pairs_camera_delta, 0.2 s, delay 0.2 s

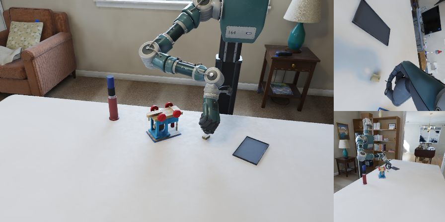R 143 82 1077, -49 76 42, 34 61 -71, 0, tips 18 40 106, 19 52 108, 7 44 64, -10 41 57, -21 41 52. Base. Camera 662, 1 -86 -51

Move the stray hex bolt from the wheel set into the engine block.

position x=+1 y=+1 z=+0 rotation rx=-0.8 ry=-1.0 rz=+1.1 thumb thumb_x=+1 thumb_y=+4 thumb_z=-2 index index_x=+1 index_y=-5 index_z=-3 middle middle_x=+0 middle_y=+0 middle_z=-1 ring ring_x=-1 ring_y=+1 ring_z=-1 little little_x=+0 little_y=+0 little_z=-1 | base forward=+0 left=+0 turn_left=+0.0
